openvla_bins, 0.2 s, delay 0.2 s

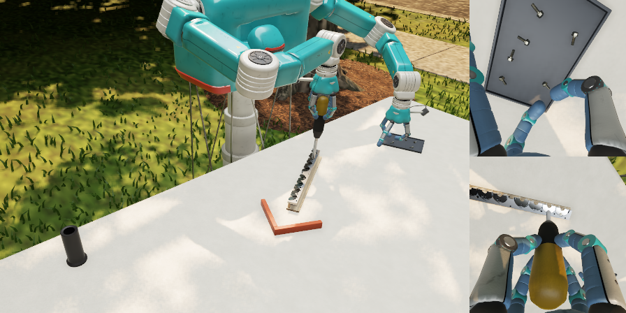R 262 -131 1236, -1 84 53, 81 -31 49, 26, tips 0 -19 123, 20 0 122, 0 20 123, -19 0 123. L 564 -65 1449, -1 85 53, 68 39 -62, 13, tips 0 13 111, 96 0 108, 0 -13 111, -96 0 109. Base. Camera 734, 0 -85 -53

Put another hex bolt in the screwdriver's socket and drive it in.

128 128 128 128 128 128 23 128 128 128 128 128 128 128 128 128 128 128 128 128 128 128 128 128 128 25 128 128 128 128 128 128 128 128 128 128 128 128 128 128 128
